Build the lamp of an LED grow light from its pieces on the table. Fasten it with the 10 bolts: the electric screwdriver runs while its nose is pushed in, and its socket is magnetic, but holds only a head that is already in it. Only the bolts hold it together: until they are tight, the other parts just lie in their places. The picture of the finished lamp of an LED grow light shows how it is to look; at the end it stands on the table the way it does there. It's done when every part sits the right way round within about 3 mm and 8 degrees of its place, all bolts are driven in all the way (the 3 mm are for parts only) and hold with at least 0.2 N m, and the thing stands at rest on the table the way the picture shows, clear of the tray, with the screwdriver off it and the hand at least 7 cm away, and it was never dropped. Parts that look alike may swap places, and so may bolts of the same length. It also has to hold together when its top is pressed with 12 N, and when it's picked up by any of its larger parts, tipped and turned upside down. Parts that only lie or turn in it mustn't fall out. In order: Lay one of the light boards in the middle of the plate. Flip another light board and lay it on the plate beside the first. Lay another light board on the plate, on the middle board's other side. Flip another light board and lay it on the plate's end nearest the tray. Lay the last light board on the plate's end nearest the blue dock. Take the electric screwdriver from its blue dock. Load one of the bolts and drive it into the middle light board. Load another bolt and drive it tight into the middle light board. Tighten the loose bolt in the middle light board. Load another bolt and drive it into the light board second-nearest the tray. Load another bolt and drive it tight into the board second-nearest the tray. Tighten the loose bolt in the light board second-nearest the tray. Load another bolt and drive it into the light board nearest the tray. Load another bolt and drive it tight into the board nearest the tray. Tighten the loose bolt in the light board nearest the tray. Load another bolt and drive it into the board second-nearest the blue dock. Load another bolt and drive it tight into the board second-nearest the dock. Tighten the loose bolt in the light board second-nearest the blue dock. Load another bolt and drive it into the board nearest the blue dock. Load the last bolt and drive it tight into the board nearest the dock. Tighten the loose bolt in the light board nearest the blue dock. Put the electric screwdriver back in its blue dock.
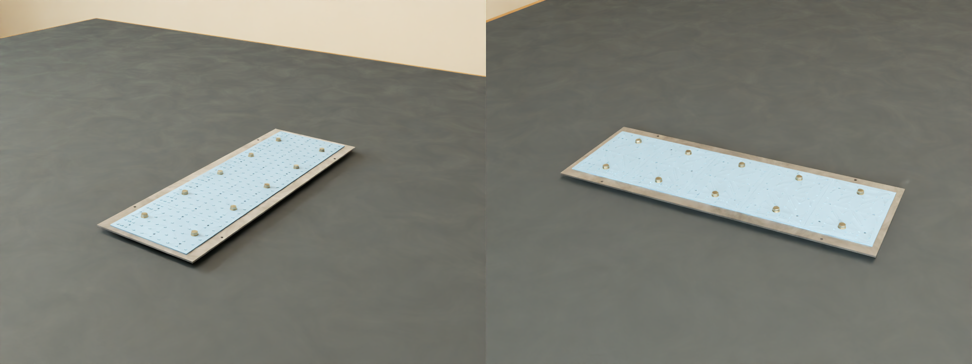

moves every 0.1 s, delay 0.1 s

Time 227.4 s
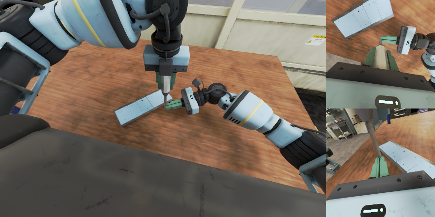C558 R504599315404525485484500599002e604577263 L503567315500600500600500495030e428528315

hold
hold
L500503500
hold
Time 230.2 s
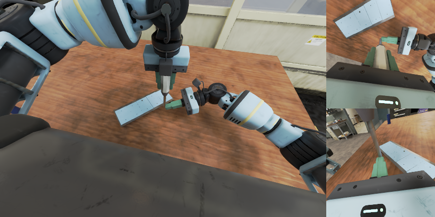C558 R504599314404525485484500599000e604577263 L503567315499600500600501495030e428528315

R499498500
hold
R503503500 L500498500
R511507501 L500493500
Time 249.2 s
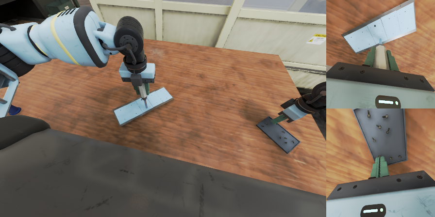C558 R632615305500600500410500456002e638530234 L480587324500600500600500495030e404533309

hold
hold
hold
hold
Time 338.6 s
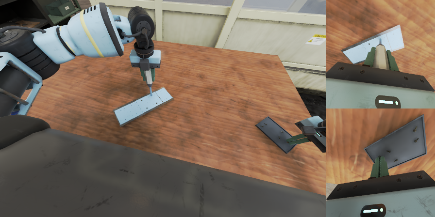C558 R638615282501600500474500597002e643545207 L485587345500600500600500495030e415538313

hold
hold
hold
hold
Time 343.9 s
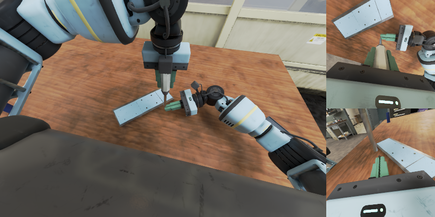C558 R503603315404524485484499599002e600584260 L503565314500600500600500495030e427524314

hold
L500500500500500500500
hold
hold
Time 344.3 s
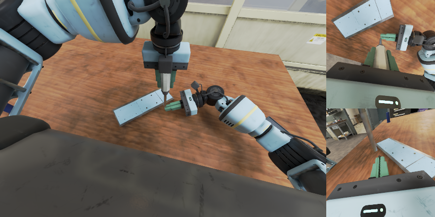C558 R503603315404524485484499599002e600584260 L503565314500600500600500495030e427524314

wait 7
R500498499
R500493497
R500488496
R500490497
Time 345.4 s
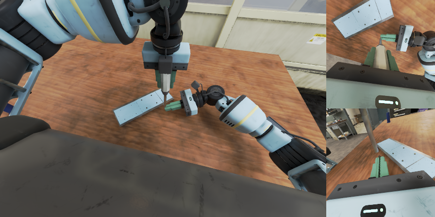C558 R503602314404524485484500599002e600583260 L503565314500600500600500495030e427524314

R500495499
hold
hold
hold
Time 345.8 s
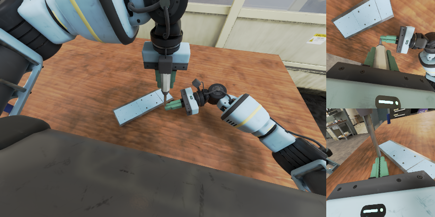C558 R503599314404524485484499599002e601583260 L503565314500600500600500495030e427524314

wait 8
R500496500
R500491500
R500490500 L500499500
hold
hold
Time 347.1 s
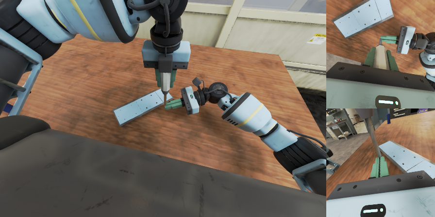C558 R503597314404525485484500599002e602581261 L503564314500600500600500495030e427524314

hold
hold
hold
hold
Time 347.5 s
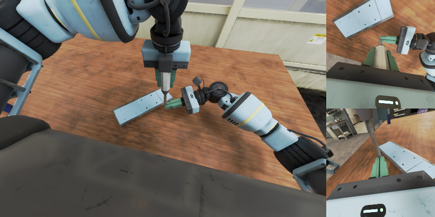C558 R503597314404525485484499599001e602581261 L503564314500600500600500495030e427524314

hold
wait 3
R500498500
hold
hold
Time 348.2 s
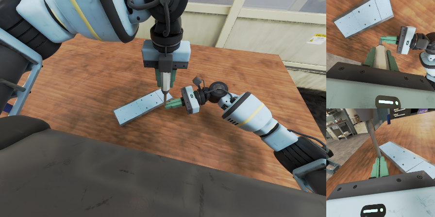C558 R503597314404525485484499599001e602581261 L503564314500600500600500495030e427524314

hold
R500498500500500501514
hold
hold
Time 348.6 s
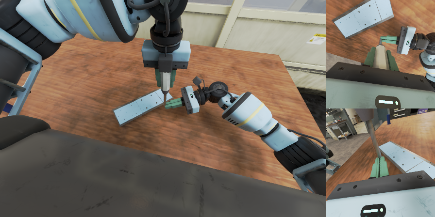C558 R503596314404524485484499599013e602581261 L503564314500600500600500495030e427524314

R500502499
R504504500 L500497500
R512507501 L500492500
R523511501497501497500 L500488502
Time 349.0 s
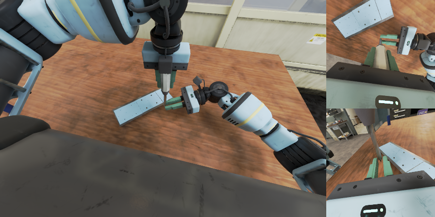C558 R504597314404524485484499599015e603582260 L503564314500600500600500495030e427524314

R534513500492503491500 L499487505
R543512498487504487500 L498489512
R547509494485506485500 L497493521
R547506491485507484500 L496499527
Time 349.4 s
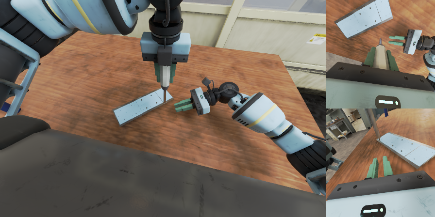C558 R517601314407533485488512599015e610578257 L503560317500600500600500495030e427522314

R547502489485508484500 L495505529
R547499488486508485500 L495508530
R547498488486509485500e525472483 L496509529e501502500
R547498488486510484494 L497510528
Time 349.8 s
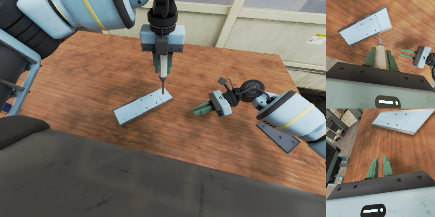C558 R538602310415551487506534594015e623568250 L501561329500600500600500495030e427524314

R547498487487511484500 L496512528
R547498486487512484500 L496514528
R547497486488513484500 L496515527
R547498487489513485500 L497516524
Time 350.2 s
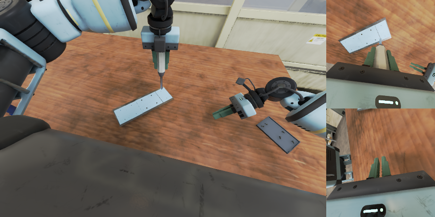C558 R559602304427568488531548582008e632557241 L499567342500600500600500495030e428526314

R548499487489514485500 L497517520
R547499487490515484500 L498515514
R547498487491516484500e510482480 L499515509
R546497487492516485500 L500512504
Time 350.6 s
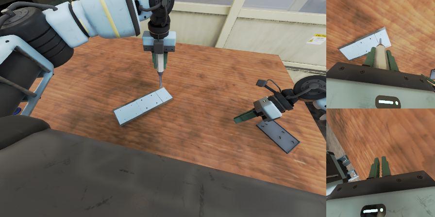C558 R580601299443581491559549564008e638549232 L498575351500600500600500495030e430530315

R546497487492517485500 L500509501
R547498487493518484500 L500506500
R548500487494518484500 L500505500
R548502486495519484500 L500503500
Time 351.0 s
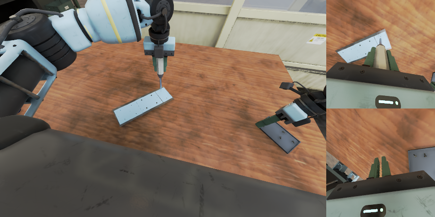C558 R603600292463593494586536537008e642543220 L498580352500600500600500495030e430533315

R547504486496520484500
R545507486498521484500
R542512487499522483500
R534517489499520485500
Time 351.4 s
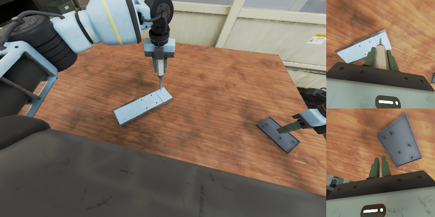C558 R620601287482598497598518511008e643541213 L498581352500600500600500495030e430533315

R521521494500515489500
R511521497501509493500
R504516499501504497500
R502509499500501499500
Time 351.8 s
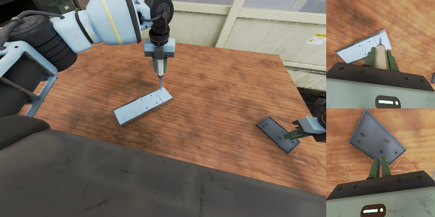C558 R631610284499600499599501487008e643542209 L498580352500600500600500495030e430533315

R501504500
hold
hold
hold
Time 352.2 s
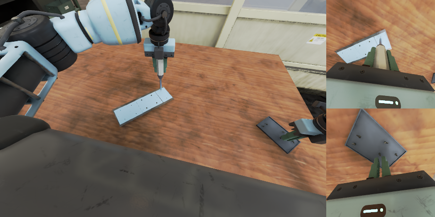C558 R631612284500600499599500486008e643542210 L498580352500600500600500495030e430533315

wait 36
R500504500
R500510500e500499503
R500511500500499500500
R500508501
R500506500
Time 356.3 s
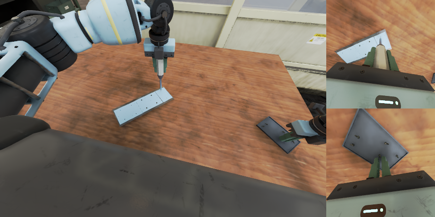C558 R631615284500600499599500487008e643542211 L498580352500600500600500495030e430533315

R499504499
R499502499
R500501500
hold
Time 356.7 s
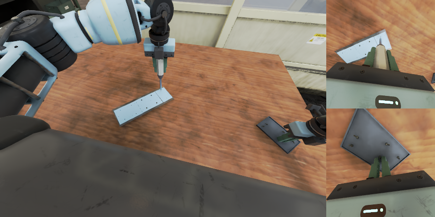C558 R631617284500600499599500487008e643543211 L498580352500600500600500495030e430533315

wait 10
R500501500500500500492
hold
hold
hold
R500500500
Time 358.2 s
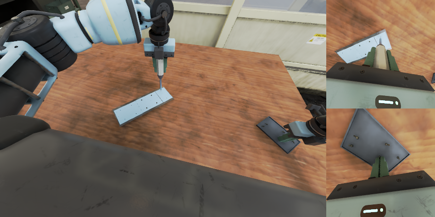C558 R631617284500600499599500487002e643543211 L498580352500600500600500495030e430533315

R500499499
R500496499
R500493500
R500492500
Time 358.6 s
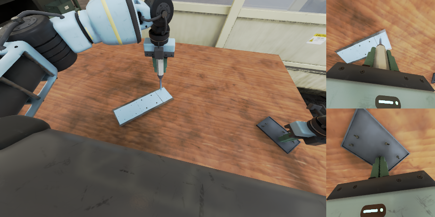C558 R631616284500600499599500487002e643542210 L498580352500600500600500495030e430533315

R500494500
hold
hold
hold
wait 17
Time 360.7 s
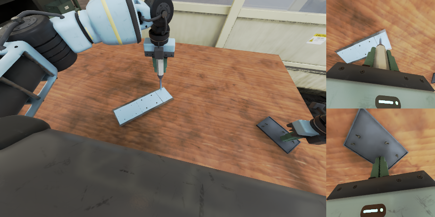C558 R631614284500600499599500487002e643542210 L498580352500600500600500495030e430533315

L499502501
L499506503
L499508503
hold
L501501500
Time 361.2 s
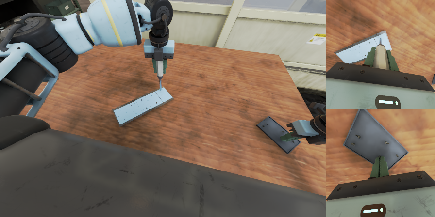C558 R631614284500600499599500487002e643542210 L497583353500600500600500495030e430534315

hold
L500499500
hold
hold
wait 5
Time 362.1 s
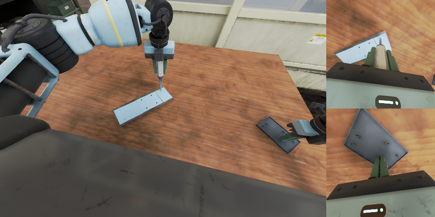C558 R631614284500600499599500487002e643542210 L498583353500600500600500495030e430534315

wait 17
L500501500
L500503500
L500503500
hold
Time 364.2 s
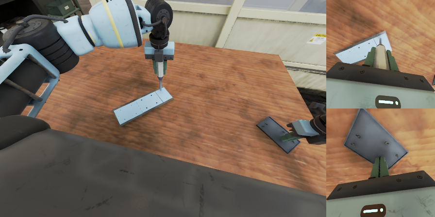C558 R631614284500600499599500487002e643542210 L498584353500600500600500495030e430534315

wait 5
L499500499
L498501499
hold
hold
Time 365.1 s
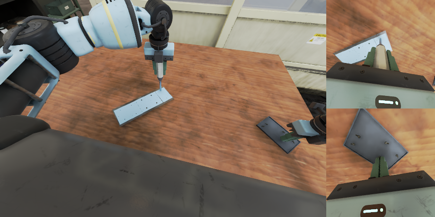C558 R631614284500600499599500487002e643542210 L497585353500600500600500495030e430535315

hold
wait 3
L500500500
L500503500
L500505500
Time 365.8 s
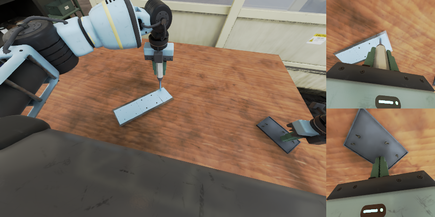C558 R631614284500600499599500487002e643542210 L497585353500600500600500495030e430535315

L500506500
hold
hold
hold
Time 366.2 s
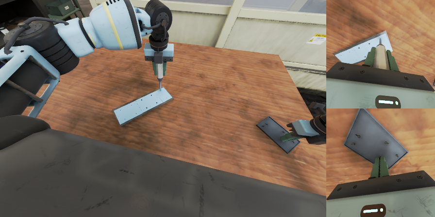C558 R631614284500600499599500487002e643542210 L497585353500600500600500495030e430535315

hold
hold
hold
hold
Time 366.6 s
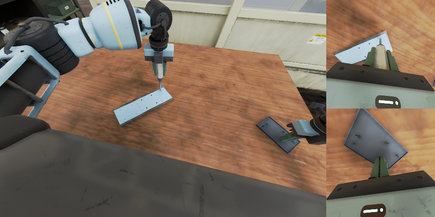C558 R631614284500600499599500487002e643542210 L497585353500600500600500495030e430535315

hold
hold
hold
hold
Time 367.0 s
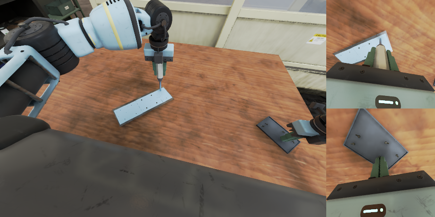C558 R631614284500600499599500487002e643542210 L497586353500600500600500495030e430535315

hold
hold
hold
hold
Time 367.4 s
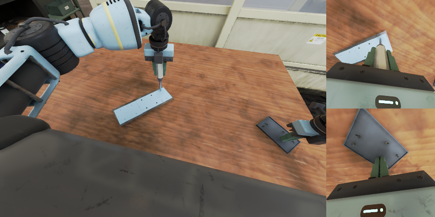C558 R631614284500600499599500487002e643542210 L497586353500600500600500495030e430535315

hold
hold
hold
hold
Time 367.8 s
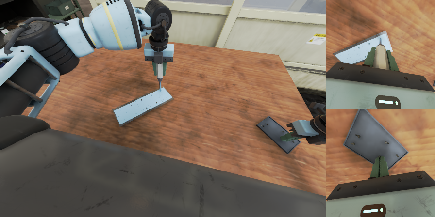C558 R631614284500600499599500487002e643542210 L497586353500600500600500495030e430535315

hold
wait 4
R499497500500499501500 L499503499502500500500
R498489500500497502500 L498501495505500499500
R492482502500493505500 L497500491509500497500
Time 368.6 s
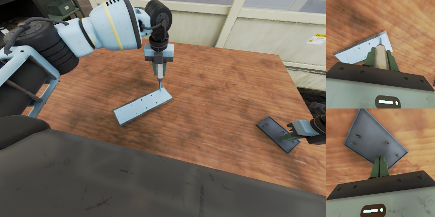C558 R631614284499600499599501488002e643542210 L497586352500600501600500495030e429535315

R481478505499487510500 L496502487513500496500
R470479509499482513500 L495503484515500496500
R462484512500480515500 L495504483517500495500
R457489515502479516500 L495505483516500495500
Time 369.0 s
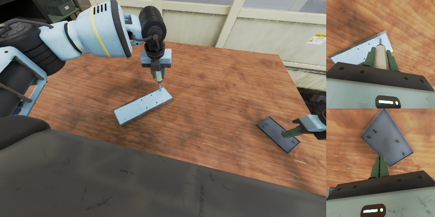C558 R623605286487599497599514505002e643541212 L496586347505598519600496494030e419536314

R455493515503479516500 L495506485515500495500
R454496516504480516500e496504522 L496506487514500496500
R453499516505481516500 L497505489511500497500
R453500516506482516500 L498502493507500498500
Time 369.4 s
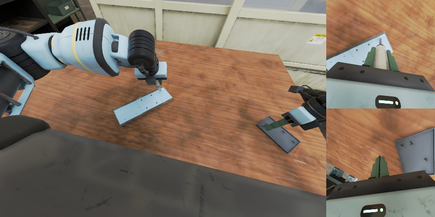C558 R604602292465593494586535536002e642543221 L494588340512590542599490493030e410538311

R453501516507483516500 L499497497503500499500
R453501515508484516500 L500492498
R453500514509484515500 L500487497
R453500514510485515500e489513522 L500482495498500500500
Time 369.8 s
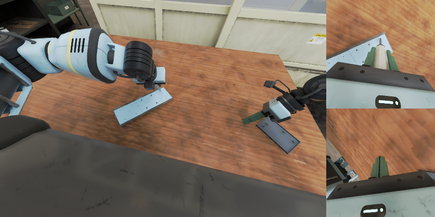C558 R583602299446583490563548561002e638548232 L493587338513587548599489492030e408538310

R453501515511485516500 L501477493495500501500
R454502514511486516500 L503473489493500502500
R453500513511487516500 L506472485492500503500
R454499513512488516500 L507473482491500503500
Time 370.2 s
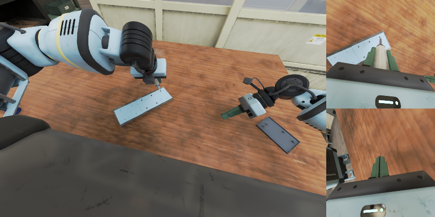C558 R563602305430570488535549580002e633556241 L494579335512590542599490493030e410533311

R453501512513489516500 L507474480490500503500
R453502512513490515500e480521518 L507476479489500503500
R453502511514491515500 L508478479489500503500
R453503510514491516500 L510480479489500503500e517486502
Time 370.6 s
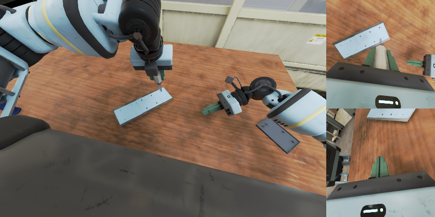C558 R543602310417554486510538592002e624565250 L496567326508596528600494494030e416527312

R454502511514492516500e471525516 L511484479488500503500
R455501510514493515500 L510489480488500503500
R454499509515494515500 L510494484489500503500
R456502504513495513500 L507503488491500503500
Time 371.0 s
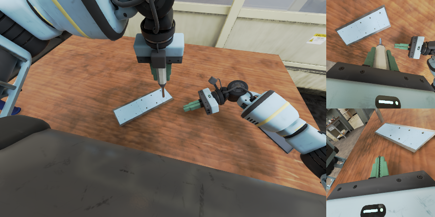C558 R520603315408535484489515598002e608579258 L501560317503600509600498495030e425522314

R464499502510497510500 L505507494494500502500
R474499500506499506500 L503510497496500501500
R482500498 L501510499
R489501497 L500507500
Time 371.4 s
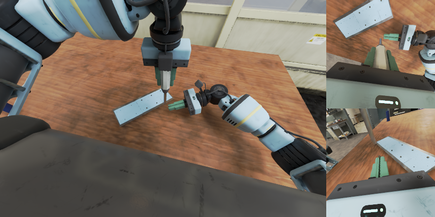C558 R506603316404524484484500599002e600584260 L503564314500600500600500495030e428525314

R495500498500500500500 L500503500500500500500
hold
hold
hold
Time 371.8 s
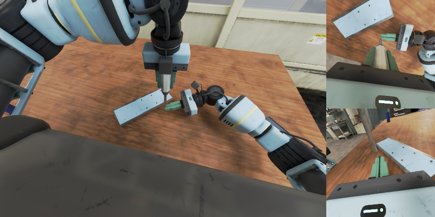C558 R504603315404524484484500599002e599584260 L503565314500600500600500495030e427525314

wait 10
R500498499
R499493497
R499489496
R500491497
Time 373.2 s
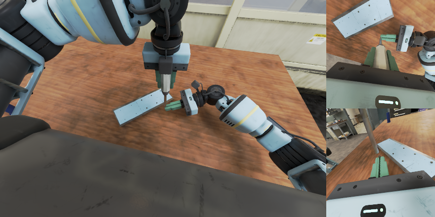C558 R503601315404524484484500599002e600584260 L503565314500600500600500495030e427525314

R500495498
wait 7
R500500500
hold
hold
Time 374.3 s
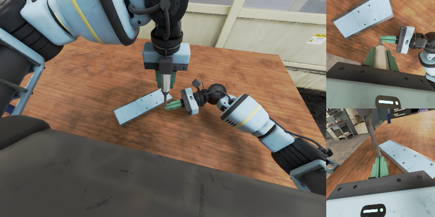C558 R503599314404524484484500599002e601583260 L503565314500600500600500495030e427525314

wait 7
R500499500
R500495500
R500491500
R500490500
hold
